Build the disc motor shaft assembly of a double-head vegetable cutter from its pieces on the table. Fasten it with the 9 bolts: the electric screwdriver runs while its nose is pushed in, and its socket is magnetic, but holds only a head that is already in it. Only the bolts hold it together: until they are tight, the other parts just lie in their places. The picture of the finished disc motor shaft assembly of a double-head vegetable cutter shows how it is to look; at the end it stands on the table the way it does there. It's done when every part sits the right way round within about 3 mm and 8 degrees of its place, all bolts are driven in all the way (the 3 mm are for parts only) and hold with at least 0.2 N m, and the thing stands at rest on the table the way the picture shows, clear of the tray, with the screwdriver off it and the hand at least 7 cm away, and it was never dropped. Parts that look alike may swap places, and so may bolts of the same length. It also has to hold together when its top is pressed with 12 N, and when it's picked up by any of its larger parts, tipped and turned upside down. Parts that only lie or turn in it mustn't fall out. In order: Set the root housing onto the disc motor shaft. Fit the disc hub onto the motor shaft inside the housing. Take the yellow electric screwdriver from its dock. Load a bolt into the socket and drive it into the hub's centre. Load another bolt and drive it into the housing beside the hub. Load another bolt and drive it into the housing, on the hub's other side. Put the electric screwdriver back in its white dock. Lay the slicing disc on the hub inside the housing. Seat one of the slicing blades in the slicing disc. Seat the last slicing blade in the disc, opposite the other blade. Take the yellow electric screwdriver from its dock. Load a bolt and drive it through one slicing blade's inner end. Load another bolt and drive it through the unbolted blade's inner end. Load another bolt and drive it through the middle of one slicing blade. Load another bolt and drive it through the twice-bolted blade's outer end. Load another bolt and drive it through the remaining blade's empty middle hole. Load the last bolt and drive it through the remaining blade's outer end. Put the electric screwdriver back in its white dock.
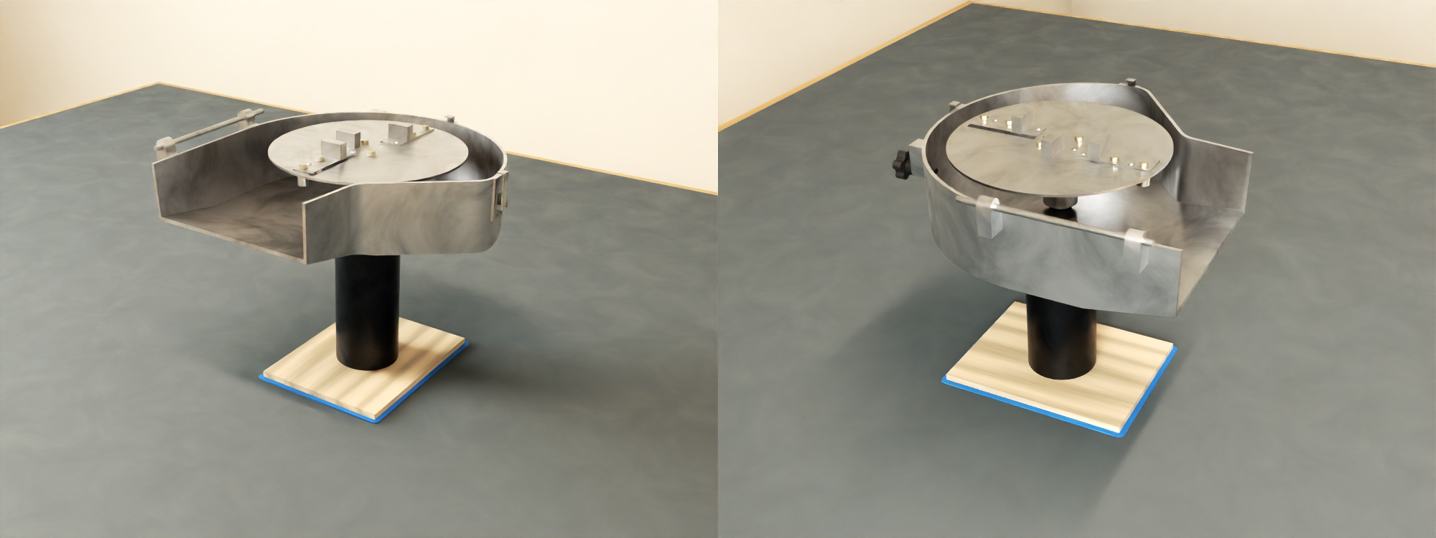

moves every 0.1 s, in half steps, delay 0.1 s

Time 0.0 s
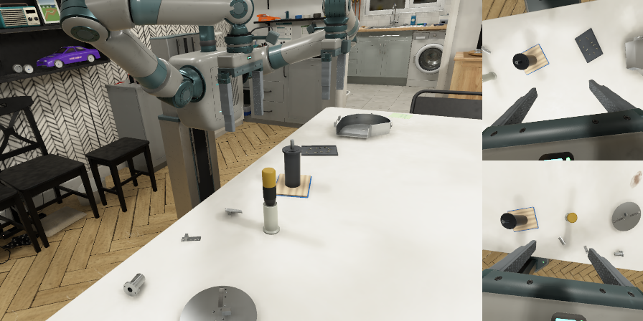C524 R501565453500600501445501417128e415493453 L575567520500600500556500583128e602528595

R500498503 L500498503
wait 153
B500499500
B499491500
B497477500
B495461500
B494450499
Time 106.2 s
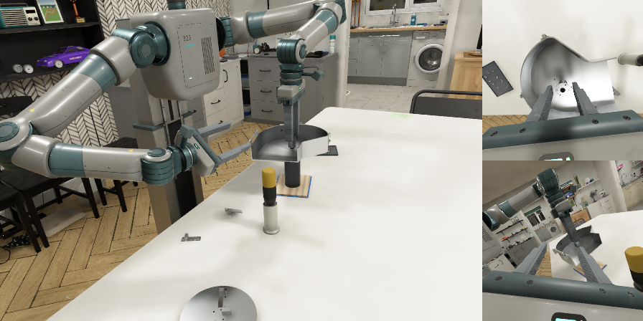C524 R495578468569504572557558442076e366559430 L538595498500600503454502411048e582504565

L500440500
L500438500
L498456501
hold
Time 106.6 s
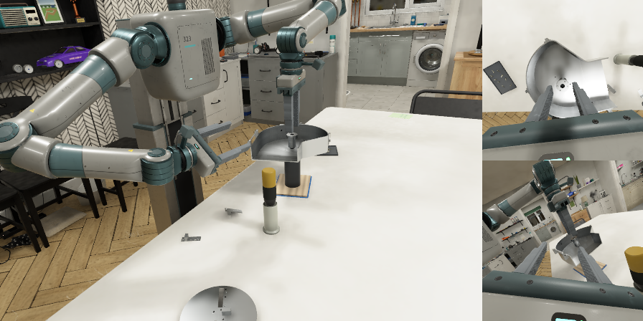C524 R495578468569504572557558442076e365559430 L538586498500600503454502411048e581499566

L500494503
hold
hold
hold
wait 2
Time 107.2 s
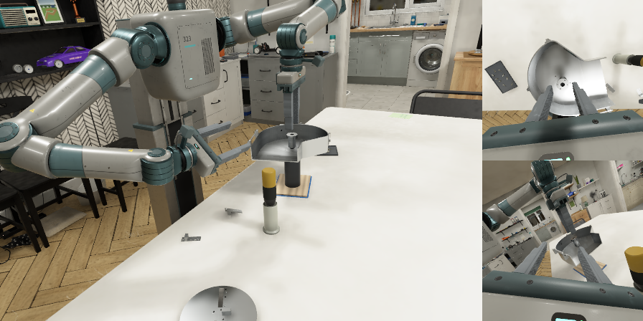C524 R495578468569504572557558442076e365559430 L538585498500600503454502411048e581497567

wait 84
R501498502493498498503 L505490514500504500496
R506500498480498493500 L514478532500510500500
R510502493465496487494 L526468561500518500494
R513502490451494482500 L538468589500526500500
R515502486441492479494 L548480609498532501494
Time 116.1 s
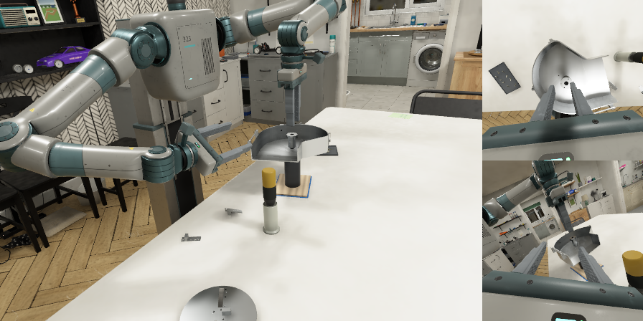C524 R496579467569508572560551438078e366558429 L539583501500600503450502413038e582496571

R515500483436490479500 L553496618498534501500
R517500482436486479500 L554516620498536501493e536514626
R515500481436484479500e527482479 L554530620500536500500
R515500481436480479500 L551542617501534502494
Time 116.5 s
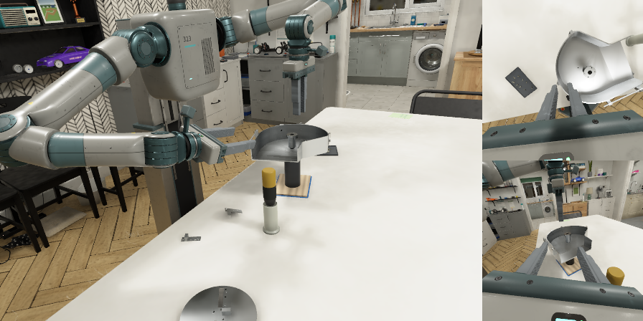C524 R499579465567524571567521429072e369553425 L548581519500600502435501424025e589496590

R514502482437480480500 L552552614501534502500
R514498482437476480496 L552558611500534500494e511542623
R514500482438474482500 L551560612500534500500
R515498481438472482500 L549562611500534500497
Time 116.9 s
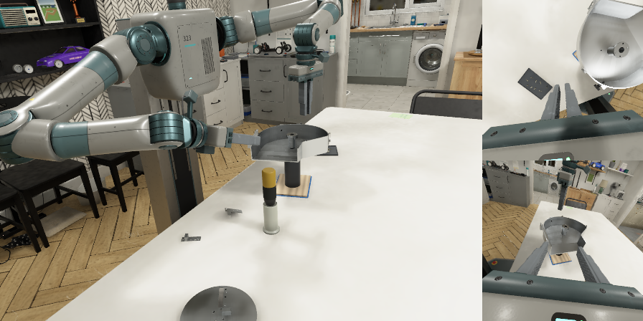C524 R501580461563541567576488436068e374551422 L557589537500600501422501438013e592502611

R515500481439470483500 L549564611500534500500
R515498481441466485500 L550564608500536500500e484540621
R513500480443464485500 L550566608500536500500
R514498479445462487496 L550564608500534500500
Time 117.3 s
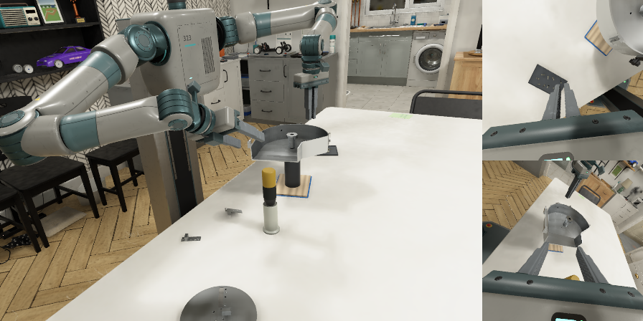C524 R504580458557557560582461459068e381552419 L565599555500600501411500455010e591509632

R513500477445460487500 L550562608499534498500e467530615
R514498479446458488500e572508485 L545556602499532498500
R513500480447456490500 L536546586499526498500
R513502480448454492497 L525532562500518500500
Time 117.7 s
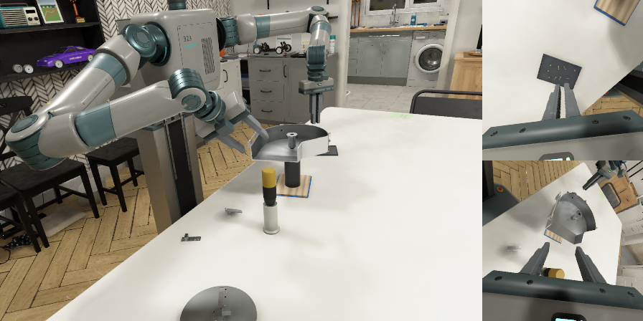C524 R506580454549570552584447492064e391553416 L573610572500600501404500473010e586514651

R513502475450452493500 L513516533500510500500
R513502475452450496500
R513502475453448498500
R512502476454448500500
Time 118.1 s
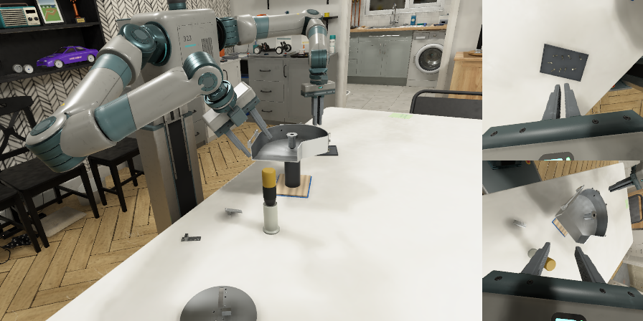C524 R508580451541580543580446525061e403555414 L576614580500600500402500481010e583516659

R510504477457446500500
R511504479458446502500
R511506479460444503500
R511508479461442505500 L500498500
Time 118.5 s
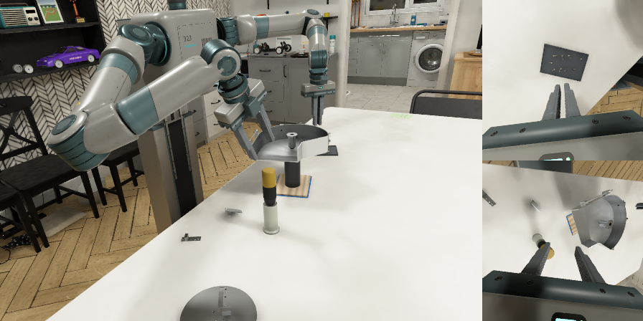C524 R511581447529591531564458564061e415554412 L576614580500600501402500481010e583516659

R510510477463440508500e565472493
R509512478466440508500e557454489
R507514477467440510500e550442487 L498498501
R505516481470440513500e550446490
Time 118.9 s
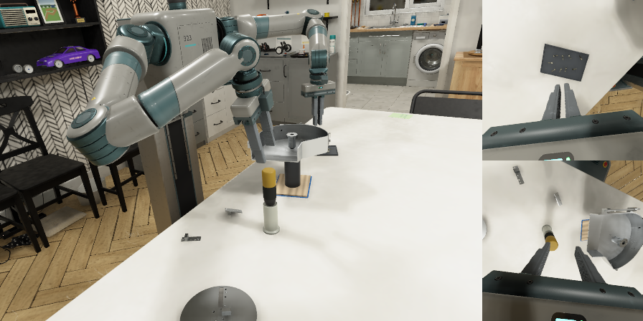C524 R513583443517597519539476589061e425550411 L577614580500600500402500481010e583516659

R505518481471440515500e554444492
R503516485474444515500e550444492
R502514486480454513500
R500508490487468510500e529472498
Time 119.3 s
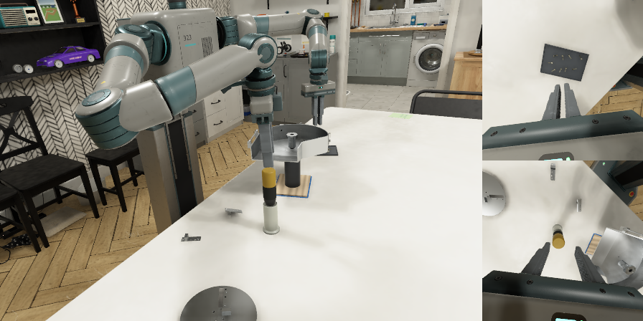C524 R514586440505600506508494599061e433541409 L577614580500600501402500481010e583516659

R498504494494482505500
R498500497
hold
hold
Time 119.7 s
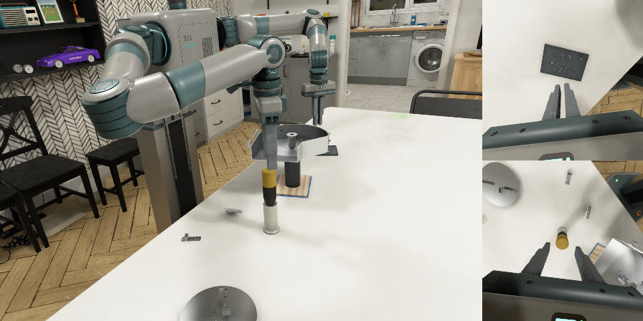C524 R515588438500600501494499600061e436537409 L577614580500600500402500481010e583516659

hold
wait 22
R496510501 L495504494500494500500
R493532500 L489514483500484500500
R490552500 L482526466500470500504e521512451
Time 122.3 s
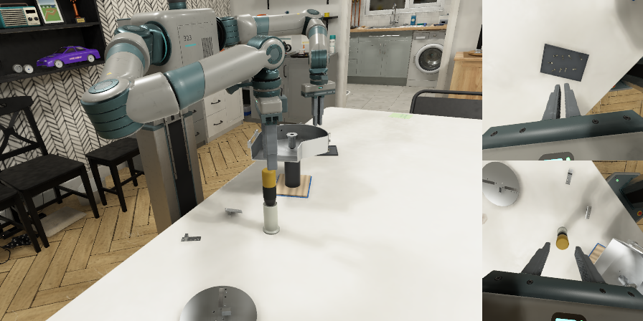C524 R514588438500600501494499600061e436537409 L576614579500600500402500479010e583516659

R490564500 L474538452500456500500
R493566500 L470548445500448500497
R494568499 L471556442500442500500
R496568501 L473558448499446498500
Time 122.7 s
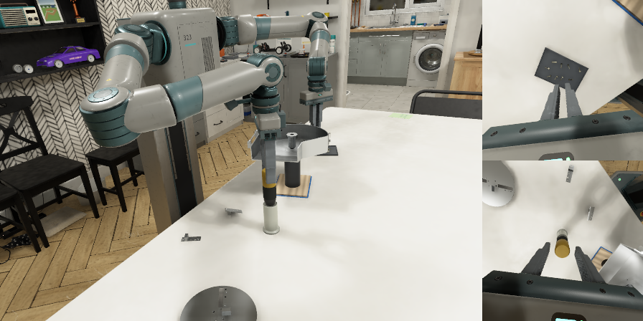C524 R513599438500600501494499600061e434541409 L573621572500600501410500457011e586519650

R498564501 L476558455499452498500e515542438
R497556502 L481550469499466498500
R498544501 L488538484
R497532500 L494526495
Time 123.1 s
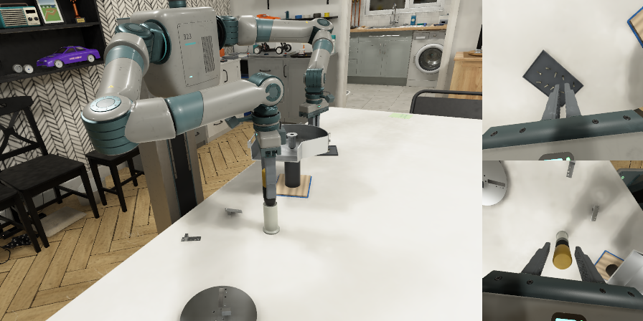C524 R513609438500600501494499600061e433546411 L569630565500600501424501435011e589526639

R498518501 L497512500
R498508501499500498460
R498502501497500500460
R498500501498500501460 L498498501500498500500
